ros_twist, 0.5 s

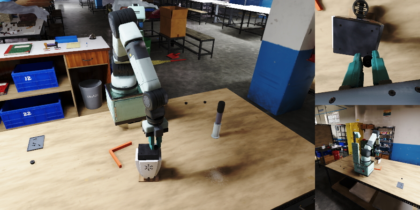R 481 -26 197, 0 0 -100, 0 100 0, 20. Camera 1102 -277 797, -79 33 -52, 38 93 1

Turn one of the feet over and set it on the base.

twist: {linear: {x: 0.000, y: 0.000, z: -0.027}, angular: {x: 0.00, y: 0.00, z: 0.00}}
gripper: {position: 0.019}
